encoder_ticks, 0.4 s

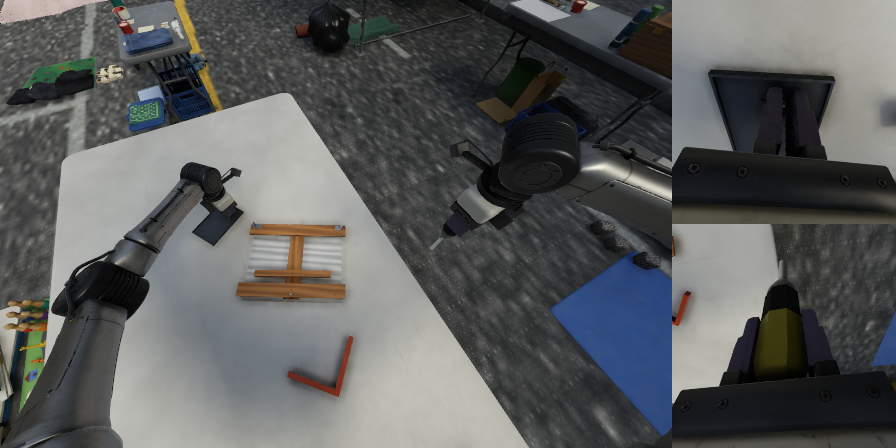R joints 93 57 -82 122 97 -98 36, 431 -250 294, 0 0 -100, 50 -87 0, 32. L joints 55 37 -57 62 61 -85 -19, 623 368 20, 1 1 -100, -61 -80 -1, 9. Torso joints 304. Base. Head 0 62. Camera 224 0 674, 47 0 -88, 0 -100 0
3106,2694,1115,3436,3153,933,2459,32,2671,2469,1400,2751,2741,1079,1826,9,304,0,0,2048,2047,2754

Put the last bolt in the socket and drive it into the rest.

3107,2694,1116,3436,3154,932,2459,0,2677,2472,1404,2756,2743,1069,1884,9,304,0,0,2048,2046,2753
